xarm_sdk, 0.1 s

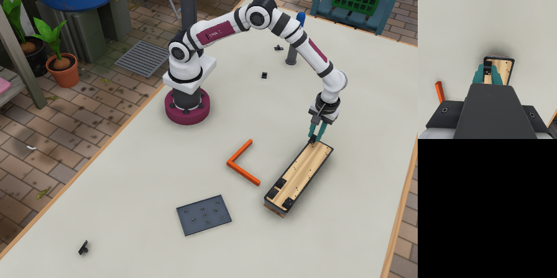R 474 42 839, 0 1 -100, 98 -18 -1, 17. Camera 539 -804 1764, -31 55 -78, 87 49 1
arm.set_servo_cartesian([474.3, 41.6, 838.5, -179.7, -0.3, 79.8])
arm.set_gripper_position(180)

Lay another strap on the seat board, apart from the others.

arm.set_servo_cartesian([476.5, 41.7, 832.5, -180.0, -0.2, 79.8])
arm.set_gripper_position(130)
